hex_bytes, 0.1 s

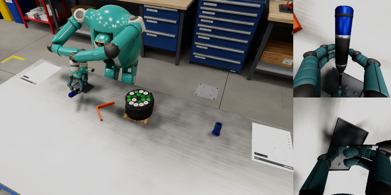R -481 988 1251, -4 95 -32, -11 -32 -94, 0, tips 0 0 145, 12 11 108, -12 11 109. L -500 933 1102, -6 89 -45, -99 0 12, 28, tips 0 23 145, 12 -23 146, -12 -23 146. Base. Camera 1007, 0 67 74, 100 1 0

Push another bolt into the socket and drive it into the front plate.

80280E80A800800800FFF8008008008008008008008008007F58027FA800800800E4D800800800800800800800800800800800800
